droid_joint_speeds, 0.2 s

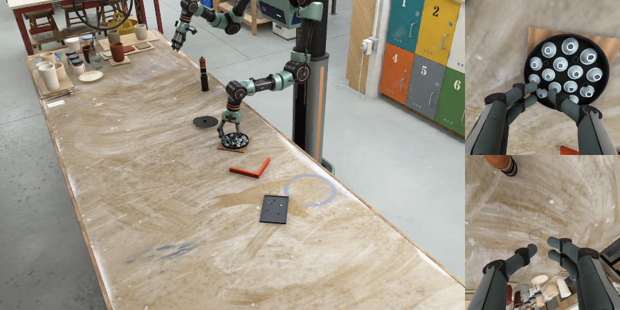R joints 12 31 119 26 -107 -27, 502 -360 255, 36 -10 -93, 74 64 22, 16, tips 0 -17 146, 12 16 147, -12 16 147. L joints 13 9 82 12 -83 -42, 539 290 40, 21 -5 -98, -74 64 -19, 15, tips 0 16 145, 12 -16 146, -12 -16 146. Torso joints 781. Base. Camera 1229 1829 1108, -34 -75 -57, -89 45 -6

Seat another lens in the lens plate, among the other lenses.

[0.00, 0.00, -0.01, 0.00, 0.00, 0.00, 0.87, 0.000, 0.000, 0.000, 0.000, 0.000, 0.000, 0.000, 0.000, 0.000, 0.01, -0.03, -0.03, -0.03, 0.02, 0.00, 0.87, 0.000, 0.005, 0.001, 0.000, 0.000, 0.000, 0.000, 0.000, 0.000, 0.000, 0.000, 0.000, 0.00]
